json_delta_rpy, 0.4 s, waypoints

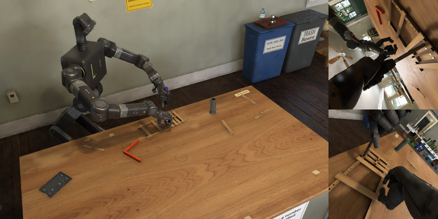R 570 -134 800, -1 0 -100, 66 75 0, 3, tips 17 34 106, 18 61 108, 6 43 74, -10 40 66, -21 39 60. L 593 0 917, 94 -16 -29, 18 98 4, 0, tips 64 -97 79, 21 -31 76, 5 -27 65, -12 -26 61, -29 -45 74. Base. Camera 990 -1518 2001, -23 77 -59, 97 26 -5

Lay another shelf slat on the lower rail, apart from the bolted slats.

{"right": {"position": {"x": 0.6, "y": 0.0, "z": -0.4}, "thumb": {"thumb_x": 0.0, "thumb_y": 0.1, "thumb_z": 0.0}, "index": {"index_x": -0.9, "index_y": 0.4, "index_z": 0.3}, "middle": {"middle_x": -0.1, "middle_y": 0.0, "middle_z": 0.1}, "ring": {"ring_x": 0.0, "ring_y": 0.1, "ring_z": -0.1}, "little": {"little_x": 0.4, "little_y": 0.3, "little_z": -0.8}}, "left": {"position": {"x": -2.9, "y": 2.1, "z": 4.0}, "rotation": {"roll": 0.0, "pitch": -1.1, "yaw": 0.1}, "thumb": {"thumb_x": 0.5, "thumb_y": 0.9, "thumb_z": 1.2}, "index": {"index_x": 0.4, "index_y": 0.2, "index_z": -3.3}, "middle": {"middle_x": 0.4, "middle_y": -1.2, "middle_z": -2.6}, "ring": {"ring_x": 0.1, "ring_y": -1.5, "ring_z": -1.5}, "little": {"little_x": 0.0, "little_y": 0.1, "little_z": -0.3}}}
